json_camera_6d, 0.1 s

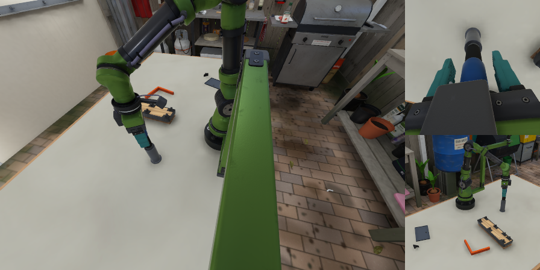R -206 2 467, -5 63 77, -39 -72 57, 64. Camera 540, 0 -62 -78
{"arm": {"position": [-0.206, 0.002, 0.467], "rotation": [-0.919, 0.275, -0.283, -0.392, -0.725, 0.567], "gripper": 0.064}}

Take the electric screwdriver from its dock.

{"arm": {"position": [-0.206, 0.002, 0.467], "rotation": [-0.919, 0.274, -0.284, -0.391, -0.725, 0.567], "gripper": 0.024}}
